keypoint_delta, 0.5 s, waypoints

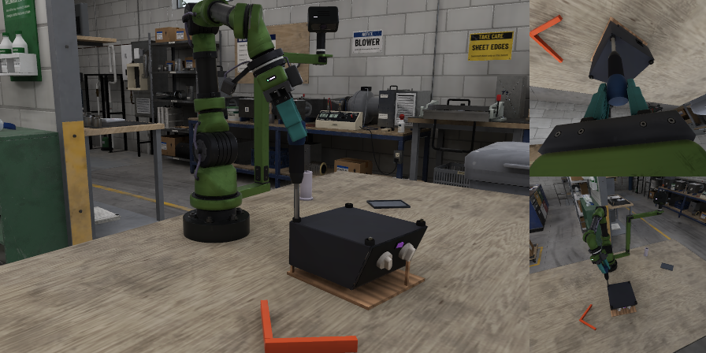R 62 91 868, 42 91 -4, 11 -1 99, 34. Camera 378, 0 20 98, 100 0 0

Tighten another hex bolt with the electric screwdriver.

R500506500504499533496500467
